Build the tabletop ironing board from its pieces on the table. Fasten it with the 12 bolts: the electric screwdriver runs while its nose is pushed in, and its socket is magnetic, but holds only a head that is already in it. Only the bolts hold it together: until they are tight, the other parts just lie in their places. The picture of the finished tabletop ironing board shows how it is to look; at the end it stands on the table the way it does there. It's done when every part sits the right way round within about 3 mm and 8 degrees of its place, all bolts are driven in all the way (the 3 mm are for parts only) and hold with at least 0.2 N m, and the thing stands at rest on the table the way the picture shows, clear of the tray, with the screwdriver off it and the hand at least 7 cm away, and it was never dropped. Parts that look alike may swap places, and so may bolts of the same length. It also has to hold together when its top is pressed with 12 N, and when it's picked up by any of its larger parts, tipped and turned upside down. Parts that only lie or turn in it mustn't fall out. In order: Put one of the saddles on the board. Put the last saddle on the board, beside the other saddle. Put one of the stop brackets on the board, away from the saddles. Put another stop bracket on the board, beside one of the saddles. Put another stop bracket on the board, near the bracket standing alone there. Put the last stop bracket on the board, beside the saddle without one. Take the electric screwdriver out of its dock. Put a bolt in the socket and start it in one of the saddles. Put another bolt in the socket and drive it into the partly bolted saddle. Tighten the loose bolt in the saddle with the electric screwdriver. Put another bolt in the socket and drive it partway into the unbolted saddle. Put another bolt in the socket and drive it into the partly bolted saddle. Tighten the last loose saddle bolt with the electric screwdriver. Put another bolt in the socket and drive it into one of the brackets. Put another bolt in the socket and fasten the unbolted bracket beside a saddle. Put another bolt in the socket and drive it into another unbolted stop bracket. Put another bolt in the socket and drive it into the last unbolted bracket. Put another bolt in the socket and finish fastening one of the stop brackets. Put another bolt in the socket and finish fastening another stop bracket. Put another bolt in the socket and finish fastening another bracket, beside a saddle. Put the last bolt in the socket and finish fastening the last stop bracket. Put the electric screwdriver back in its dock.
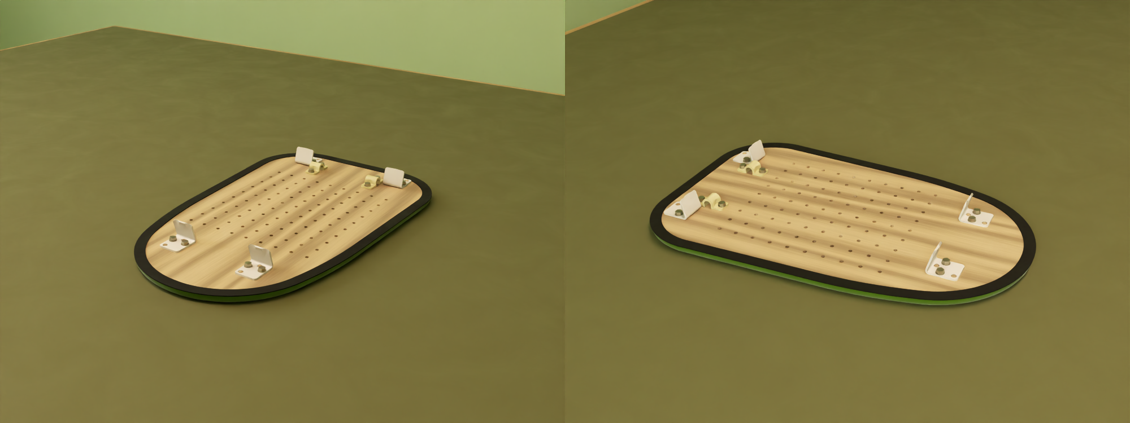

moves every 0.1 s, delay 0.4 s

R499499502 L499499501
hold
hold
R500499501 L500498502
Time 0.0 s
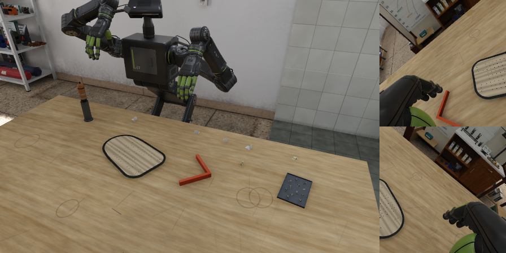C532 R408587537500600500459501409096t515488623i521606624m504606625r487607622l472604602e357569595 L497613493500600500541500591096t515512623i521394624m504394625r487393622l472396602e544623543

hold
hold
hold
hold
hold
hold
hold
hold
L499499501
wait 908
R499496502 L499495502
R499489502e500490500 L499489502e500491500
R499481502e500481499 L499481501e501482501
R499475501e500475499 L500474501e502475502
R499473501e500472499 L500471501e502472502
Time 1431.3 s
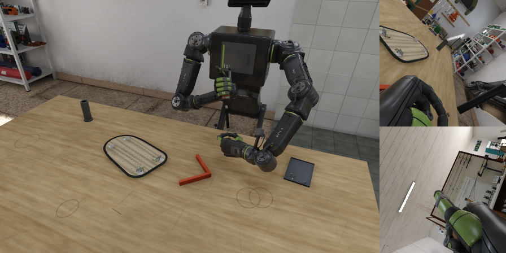C532 R541598482534449421406481472000t566595580i521532566m505529560r489527559l471544573e491661560 L539654474500513599600494501000t518460606i519447607m506457567r490459560l478460555e607609470

L503498502497473513500
L502498502497471514500
L502499502497471513500
L502499502498474512500
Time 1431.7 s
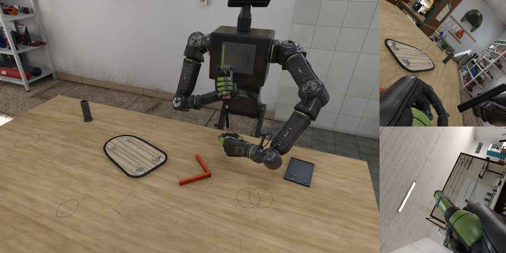C532 R542598482534451420406479473000t566595580i521532566m505529560r489527559l471544573e492661559 L539654474475513596597506524000t518460606i519447607m506457567r490459560l478460555e622608470

L502500502498480510500
L502500501499486507500
L501499501500492503500
L499499501500497501500
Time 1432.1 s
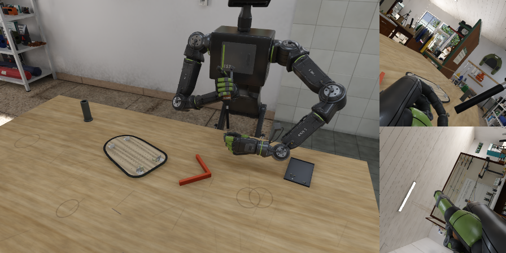C532 R542598482534451420406479473000t566595580i521532566m505529560r489527559l471544573e492661559 L538654474437507577576524560000t518460606i519447607m506457567r490459560l478460555e641616476

L499499501
hold
hold
hold
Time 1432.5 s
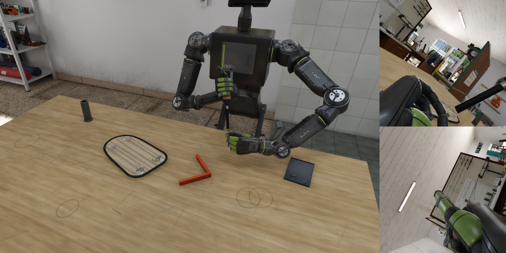C532 R542598482534451420406479473000t566595580i521532566m505529560r489527559l471544573e492661559 L539654473427504568566530569000t518460606i519447607m506457567r490459560l478460555e646620480

hold
hold
hold
hold
Lt499498499
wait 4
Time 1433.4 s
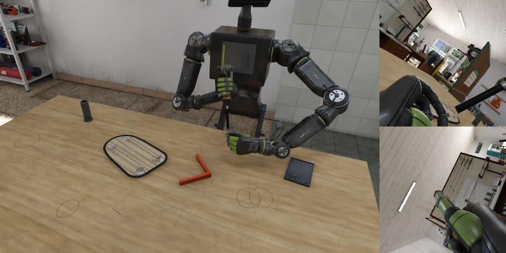C532 R542598482534451420406479473000t566595580i521532566m505529560r489527559l471544573e492661559 L539654473427504568566530569000t518460606i519447607m506457567r490459560l478460555e646620480

Lt501498499
hold
hold
hold
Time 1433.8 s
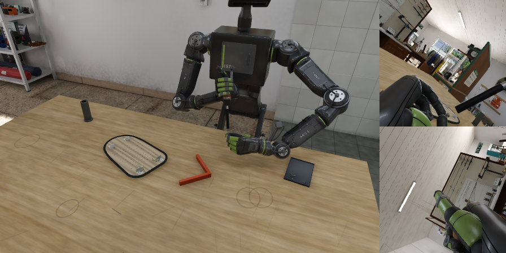C532 R542598482534451420406479473000t566595580i521532566m505529560r489527559l471544573e492661559 L539654473427504568566530569000t517459606i519447607m506457567r490459560l478460555e646620480

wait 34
R500496502 L499498502500497501500
R500493503 L499498503500494501500
R500494502 L500497503500494502500
R500499500 L500497502500494502500
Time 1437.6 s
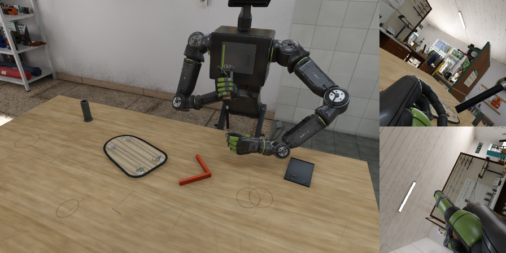C532 R542598482534451420406479473000t566595580i521532566m505529560r489527559l471544573e492661559 L539654473427504568566530569000t517460606i519447607m506457567r490459560l478460555e646620480

R500501499 L499498502501496501500
hold
hold
L500498501
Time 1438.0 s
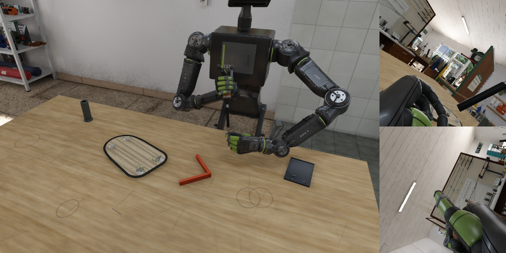C532 R543597482534451420406479473000t566595580i521532566m505529560r489527559l471544573e493661559 L538653474422502563560531574000t518460606i519447607m506457567r490459560l478460555e649622482

hold
hold
hold
hold
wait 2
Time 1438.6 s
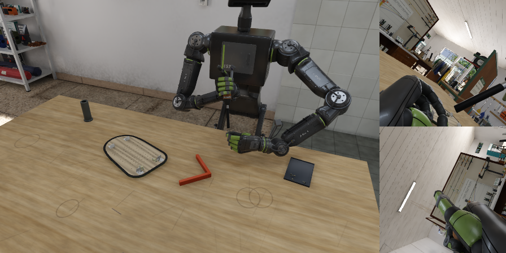C532 R543597481534451420406479473000t566595580i521532566m505529560r489527559l471544573e493661559 L538653474420501561558530576000t518460606i519447607m506457567r490459560l478460555e649623483

hold
hold
hold
hold
hold
hold
hold
Lt501498499
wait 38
R499500502
R498501502
R498502501
R499504500
R500503499
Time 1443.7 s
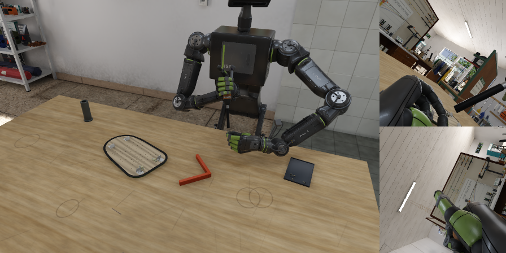C532 R543597481534451420406479473000t566595580i521532566m505529560r489527559l471544573e493661559 L538653474420501561558530576000t518460606i519447607m506457567r490459560l478460555e649623483

hold
R499499501
hold
hold
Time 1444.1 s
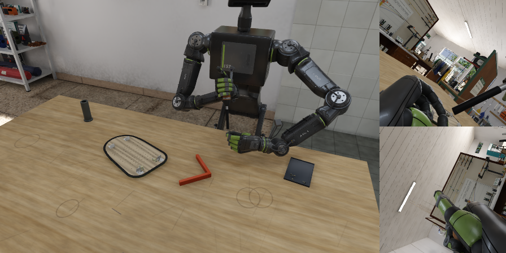C532 R542599481534451420406479473000t566595580i521532566m505529560r489527559l471544573e492661560 L538653474420501561558530576000t518460606i519447607m506457567r490459560l478460555e649623483

hold
Lt500498499
hold
hold
